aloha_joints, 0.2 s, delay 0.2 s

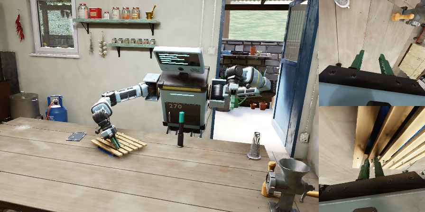R joints 103 54 -78 75 -69 75 103, 580 -319 53, 0 52 -85, -100 -2 -1, 14. L joints 154 70 -90 122 -84 95 142, 457 330 328, 42 0 -91, 91 0 42, 44. Torso joints 354. Base. Camera 1877 246 691, -94 -22 -26, -24 97 3
[2.681, 1.224, -1.569, 2.135, -1.459, 1.656, 2.486, 0.40, 1.798, 0.945, -1.366, 1.307, -1.199, 1.310, 1.800, 0.13, 0.354, 0.000, 0.000, 0.000]

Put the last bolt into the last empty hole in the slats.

[2.681, 1.224, -1.569, 2.136, -1.459, 1.656, 2.486, 0.40, 1.815, 0.957, -1.361, 1.320, -1.199, 1.330, 1.811, 0.13, 0.354, 0.000, 0.000, 0.000]
